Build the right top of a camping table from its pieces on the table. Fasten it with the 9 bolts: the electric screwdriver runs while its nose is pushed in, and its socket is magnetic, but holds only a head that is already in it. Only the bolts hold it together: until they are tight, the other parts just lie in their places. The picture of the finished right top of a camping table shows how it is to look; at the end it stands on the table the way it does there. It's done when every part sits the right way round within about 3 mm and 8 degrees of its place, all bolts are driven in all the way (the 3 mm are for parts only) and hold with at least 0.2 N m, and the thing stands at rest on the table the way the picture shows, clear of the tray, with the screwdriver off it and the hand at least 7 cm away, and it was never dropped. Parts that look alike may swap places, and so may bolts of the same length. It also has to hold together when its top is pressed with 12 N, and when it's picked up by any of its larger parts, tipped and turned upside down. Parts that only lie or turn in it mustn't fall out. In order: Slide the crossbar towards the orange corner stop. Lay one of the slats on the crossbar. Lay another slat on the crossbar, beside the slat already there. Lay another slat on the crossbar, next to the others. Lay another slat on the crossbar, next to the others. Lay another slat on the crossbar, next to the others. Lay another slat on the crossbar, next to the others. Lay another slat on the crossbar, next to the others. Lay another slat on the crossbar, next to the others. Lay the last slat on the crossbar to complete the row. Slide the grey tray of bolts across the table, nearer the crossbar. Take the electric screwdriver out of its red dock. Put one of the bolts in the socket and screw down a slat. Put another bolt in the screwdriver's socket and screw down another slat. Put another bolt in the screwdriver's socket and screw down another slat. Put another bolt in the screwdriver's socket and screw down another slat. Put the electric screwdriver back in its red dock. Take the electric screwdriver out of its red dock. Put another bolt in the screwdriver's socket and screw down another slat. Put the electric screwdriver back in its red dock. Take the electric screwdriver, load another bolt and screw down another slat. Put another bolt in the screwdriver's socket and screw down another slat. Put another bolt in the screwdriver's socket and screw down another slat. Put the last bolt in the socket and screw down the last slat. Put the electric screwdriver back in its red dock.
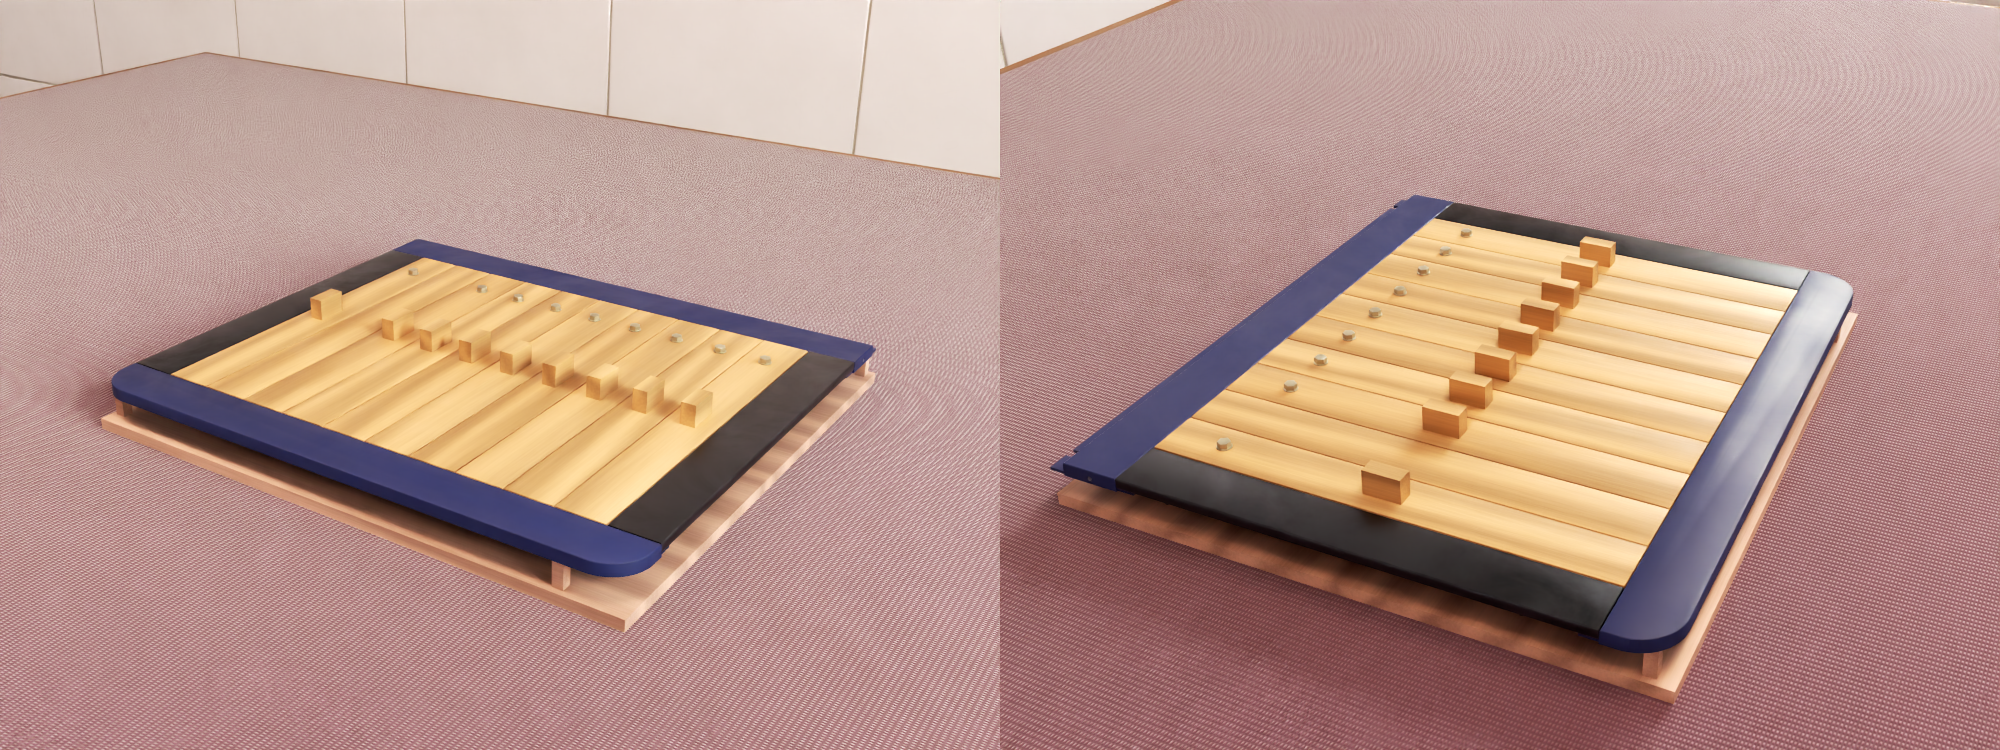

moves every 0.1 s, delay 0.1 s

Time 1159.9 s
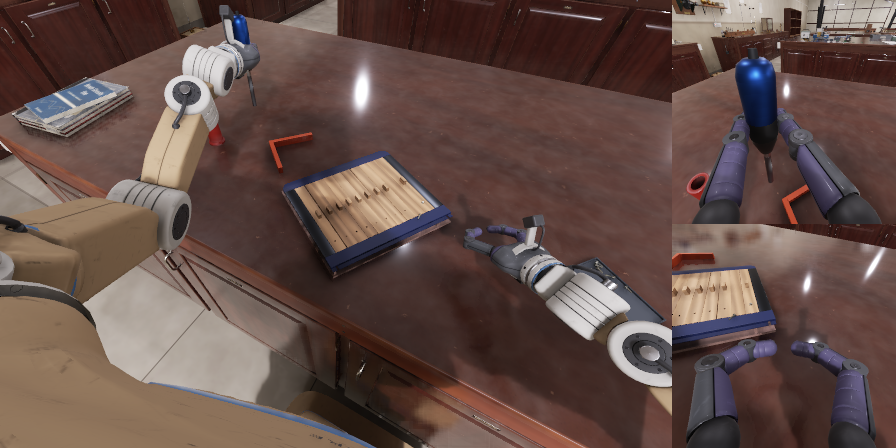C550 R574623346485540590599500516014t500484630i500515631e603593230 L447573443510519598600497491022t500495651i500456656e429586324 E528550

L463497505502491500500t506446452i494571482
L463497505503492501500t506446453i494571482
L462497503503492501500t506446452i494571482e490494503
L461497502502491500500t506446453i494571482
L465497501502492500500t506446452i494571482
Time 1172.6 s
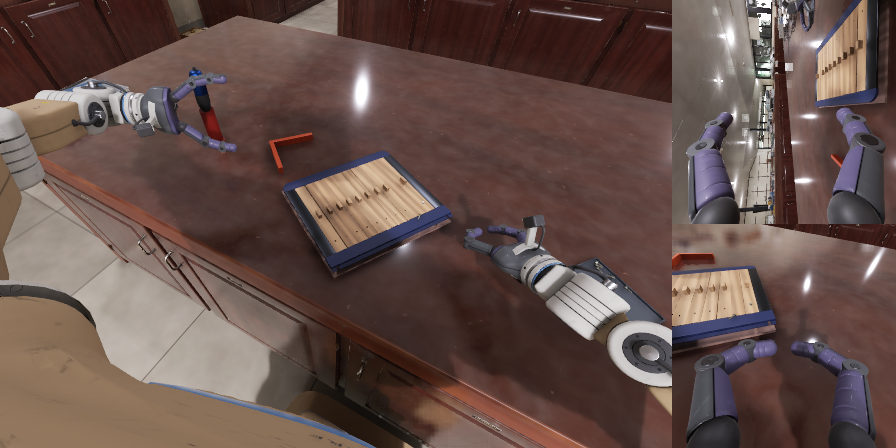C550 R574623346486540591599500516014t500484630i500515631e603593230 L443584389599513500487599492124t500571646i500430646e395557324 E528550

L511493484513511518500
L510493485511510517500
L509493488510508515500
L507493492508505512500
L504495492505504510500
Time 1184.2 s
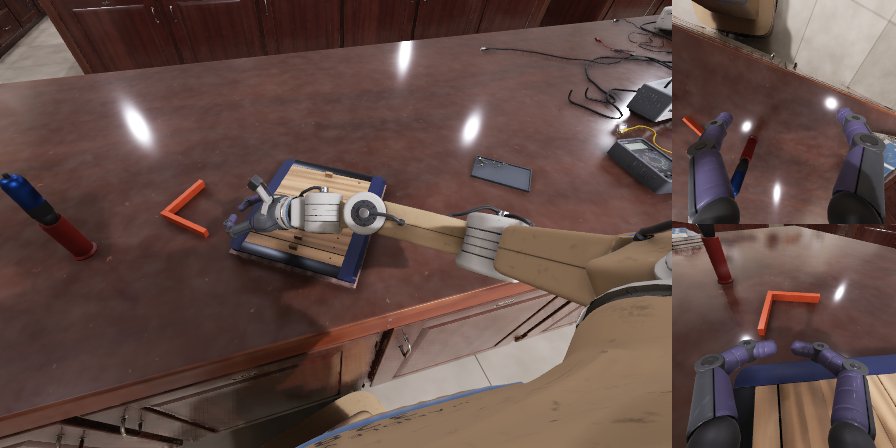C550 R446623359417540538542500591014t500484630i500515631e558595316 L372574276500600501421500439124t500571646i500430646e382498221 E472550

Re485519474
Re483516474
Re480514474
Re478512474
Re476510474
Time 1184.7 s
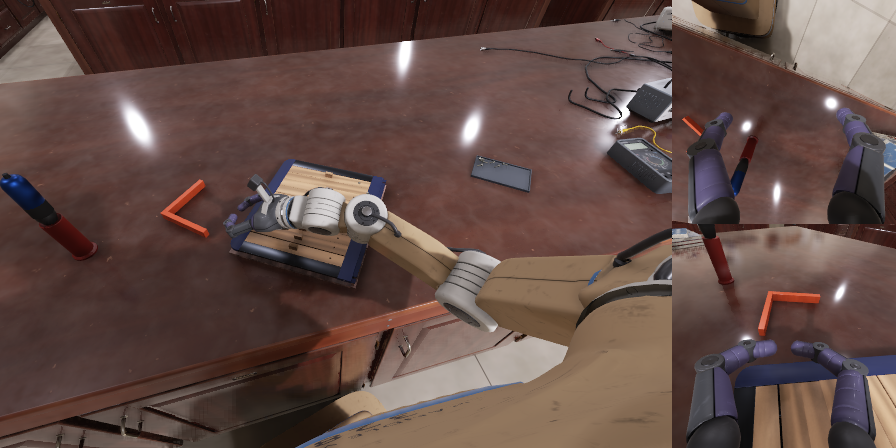C550 R446623359417540538542500591014t500484630i500515631e551604303 L372574276500600501421500439124t500571646i500430646e382498221 E472550

Re475506475
Re473503475
R503499500499501499500e479501482
R507499501498503498500
R515498504496505496500
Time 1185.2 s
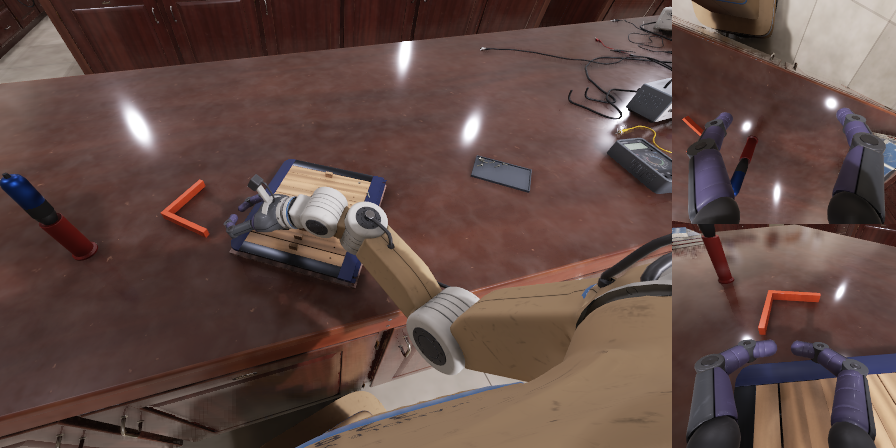C550 R447623359418541539543500590014t500484630i500515631e539608289 L372574276500600501421500439124t500571646i500430646e382498221 E472550

R523498507493507494500
R529498509490509492500
R534497511487511490500
R538496512486512488500
R541496513485513487500
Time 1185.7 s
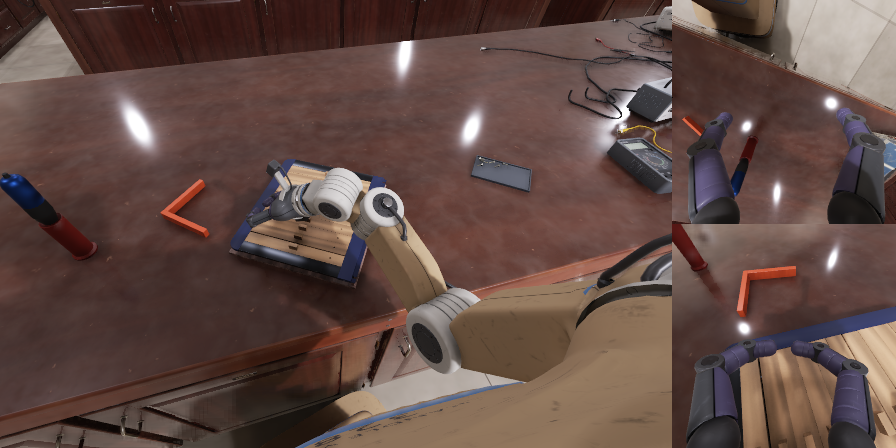C550 R461623364430558542556508582014t500484630i500515631e539608290 L372574276500600501421500439124t500571646i500430646e382498221 E472550

R544496514484514487500
R544497514484514486500e476480520
R543497514484514486500
R541496514485514487500
R539495513485513487500
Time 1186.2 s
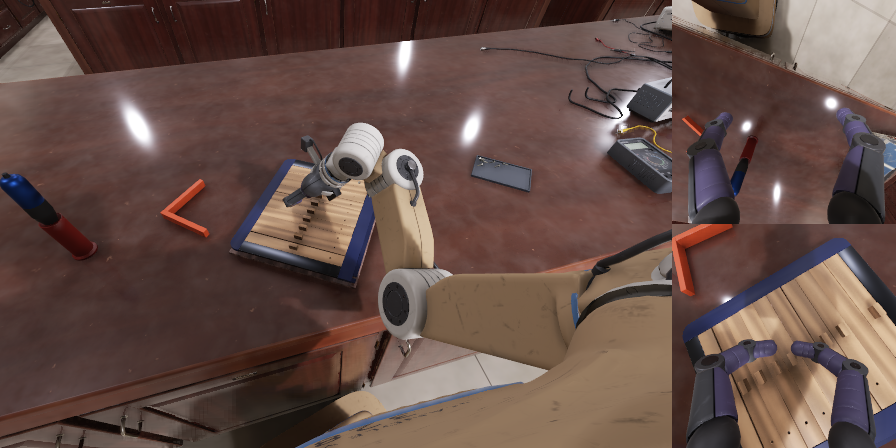C550 R483623371456582537577513563014t500484630i500515631e529600296 L372574276500600501421500439124t500571646i500430646e382498221 E472550

R542495514484514486500
R544496514484514486500
R544497514484514486500e513479535
R542498514485514487500
R539499514486513487500
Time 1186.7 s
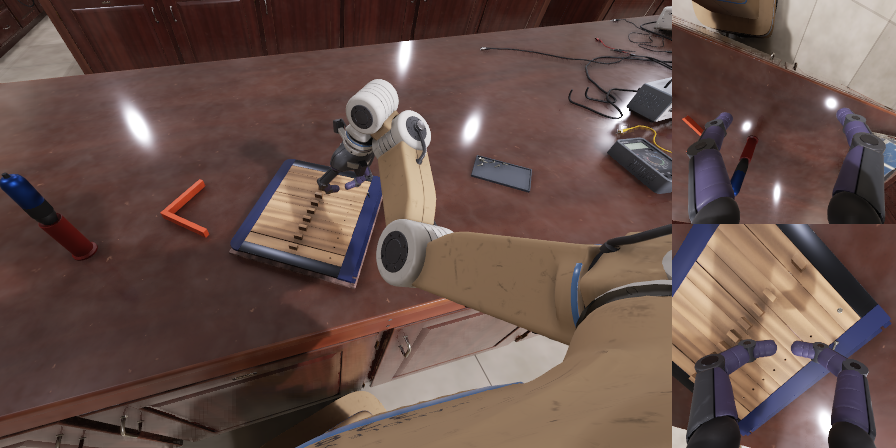C550 R507622378486598516593507536014t500484630i500515631e530589313 L372574276500600501421500439124t500571646i500430646e382498221 E472550

R534503511488511489500
R526507508491508492500
R518510504494505495500
R510510502497503497500
R505509500
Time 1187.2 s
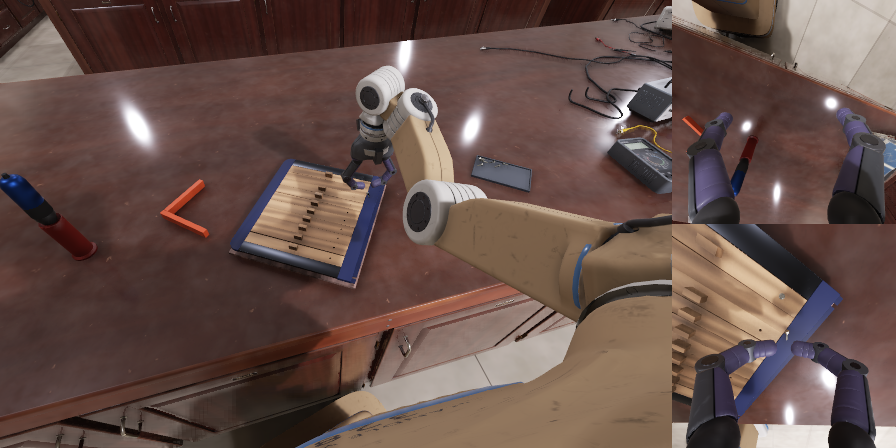C550 R519626382500600501597500523014t500484630i500515631e538583321 L372574276500600501421500439124t500571646i500430646e382498221 E472550

R502507499
hold
hold
R500499499
hold
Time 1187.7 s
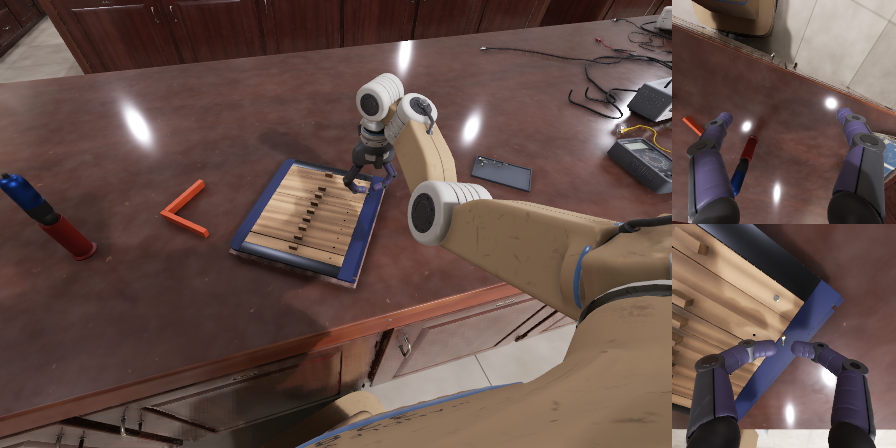C550 R520629382501600501597499523014t500484630i500515631e540584322 L372574276500600501421500439124t500571646i500430646e382498221 E472550

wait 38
R501499498
R501500498500498500500
R501501497500497500500
R502501498500497501500
R501502498500498501500
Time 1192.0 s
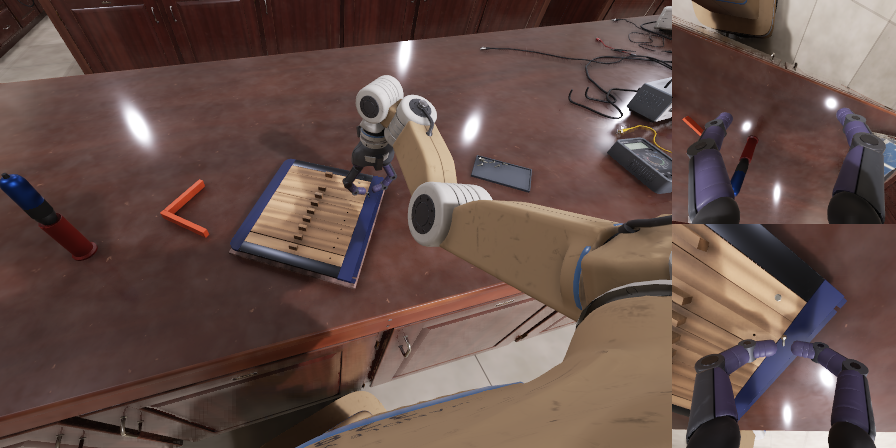C550 R520630382501600501597499526014t500484630i500515631e540584322 L372574276500600501421500439124t500571646i500430646e382498221 E472550

R501503498
R501503498
R501502499
hold
R501500499
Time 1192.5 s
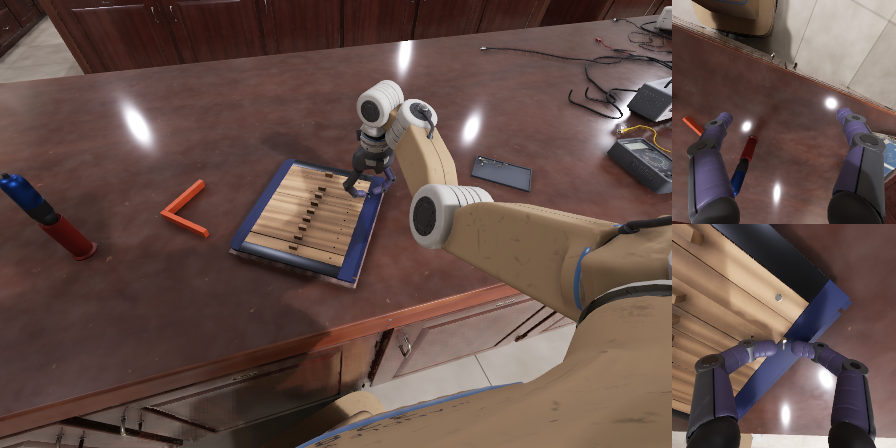C550 R520632382500600501596500527014t500484630i500515631e541585321 L372574276500600501421500439124t500571646i500430646e382498221 E472550

hold
R501500498
R501500499
R501501499
hold
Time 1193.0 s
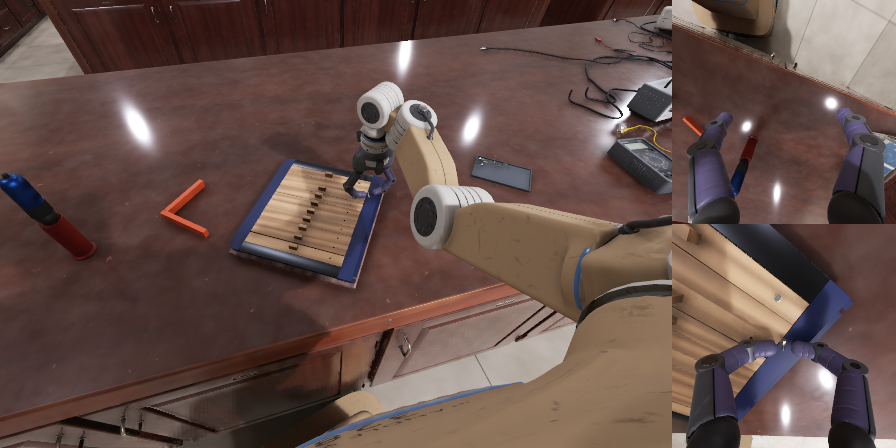C550 R520633382500600501596500527014t500484630i500515630e541585322 L372574276500600501421500439124t500571646i500430646e382498221 E472550

R501501498
R501499499
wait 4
Ri500501501
hold
hold
hold
R500499498
hold
hold
Rt500502499i500497499
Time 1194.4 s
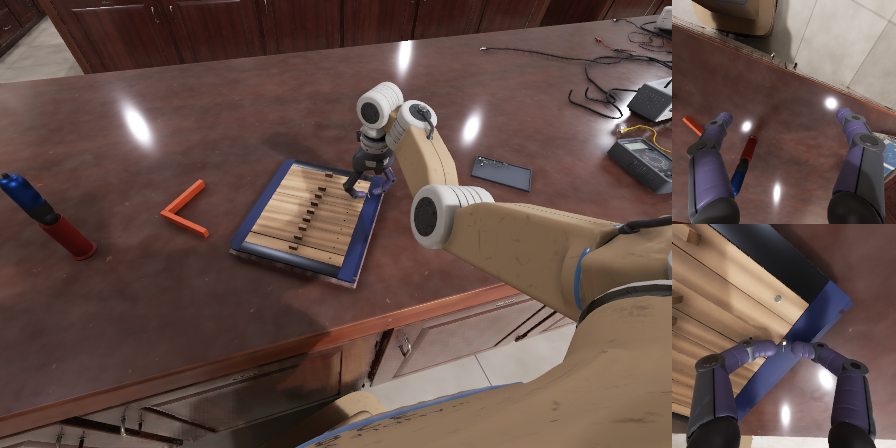C550 R520633382500600501596500527014t500484630i500515630e541585321 L372574276500600501421500439124t500571646i500430646e382498221 E472550

Rt500504498i500493497
R501500498t500504498
Rt500504499i500495498
R501499499i500497499
R501499499t500501501i500499501
R501499499t500502500i500498500
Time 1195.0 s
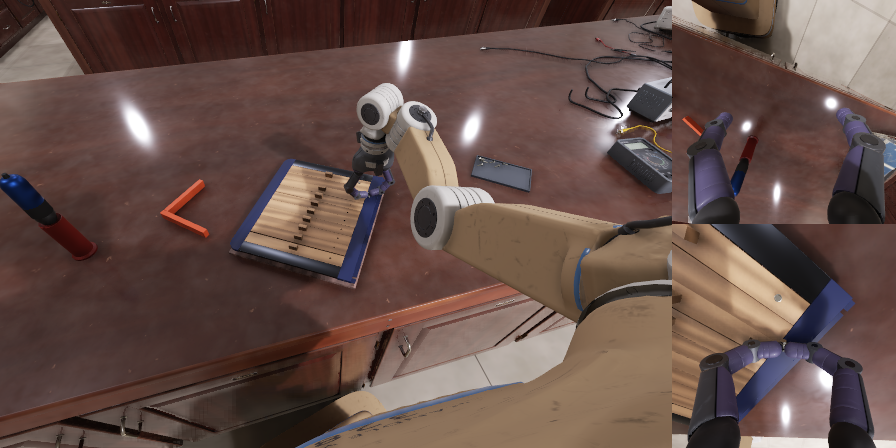C550 R520633382500600501596500527002t500490628i500508627e541585321 L372574276500600501421500439124t500571646i500430646e382498221 E472550

R501500499t500503500i500497500
Ri500496499
Ri500498500
Rt500502500i500497499
Rt500503500i500496499
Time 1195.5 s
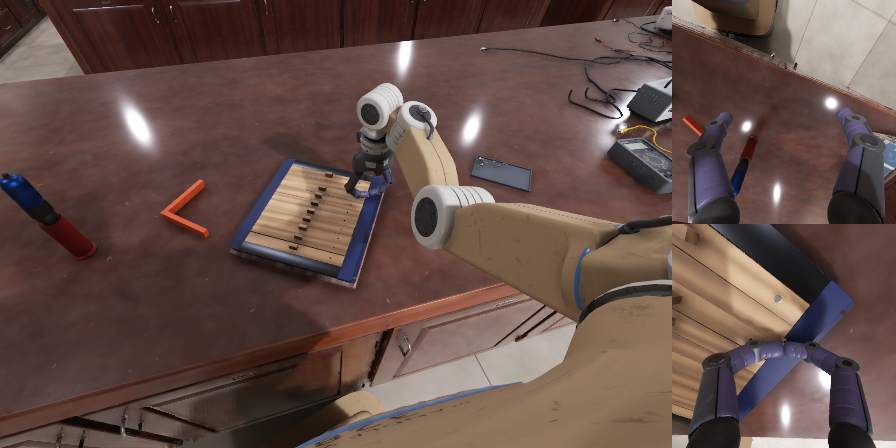C550 R520633382500600501596500527000t500492628i500506628e541585322 L372574276500600501421500439124t500571646i500430646e382498221 E472550

hold
Rt500503499
Ri500495498
R501500498
hold
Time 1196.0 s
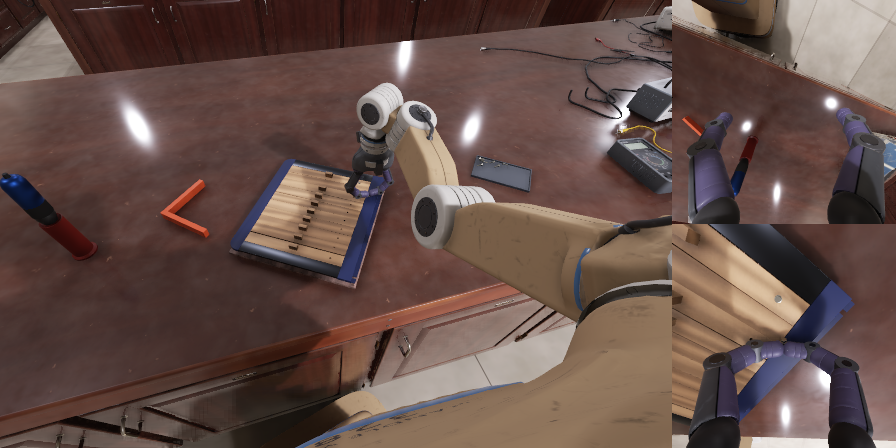C550 R520633382500600501596500527000t500492629i500506629e541585322 L372574276500600501421500439124t500571646i500430646e382498221 E472550

hold
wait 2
Re501512491
Rt500506496i500491494
Rt500508496i500488493
R501499499t500506497i500491495
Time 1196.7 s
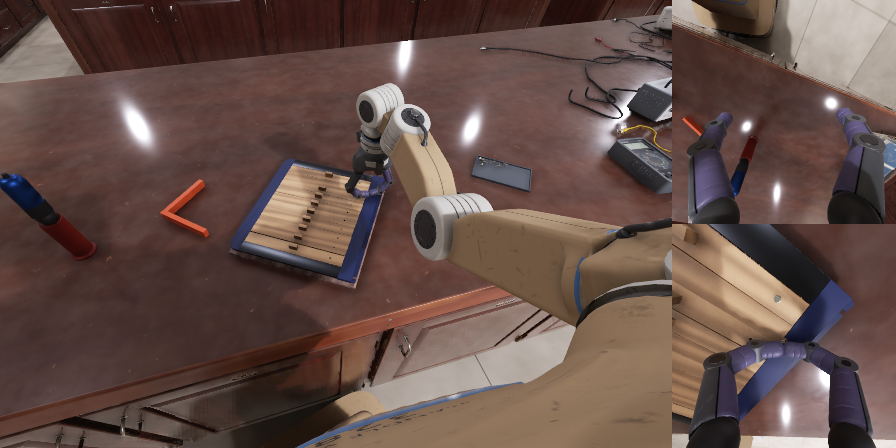C550 R520633382500600501596500527000t500492628i500506629e541588319 L372574276500600501421500439124t500571646i500430646e382498221 E472550

hold
hold
Rt500504498i500493496
Rt500502499i500495497
R501499499t500501500i500497499
hold
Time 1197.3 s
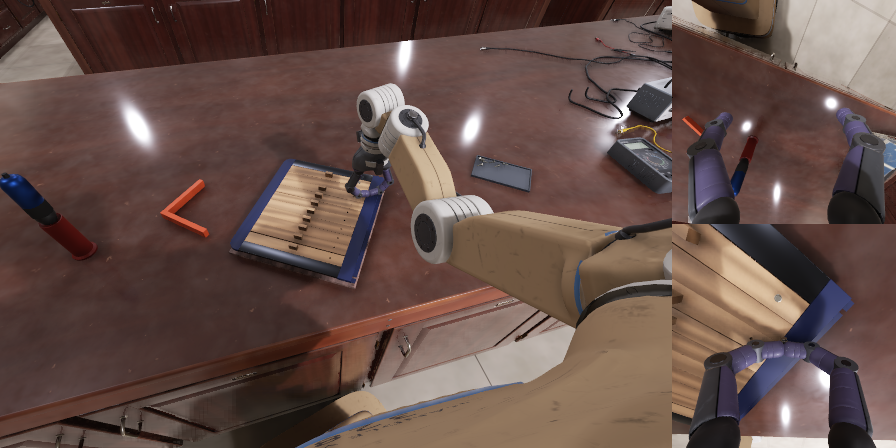C550 R520633382500600501596500527000t500493628i500506629e541588319 L372574276500600501421500439124t500571646i500430646e382498221 E472550

hold
hold
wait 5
R501498499
hold
hold
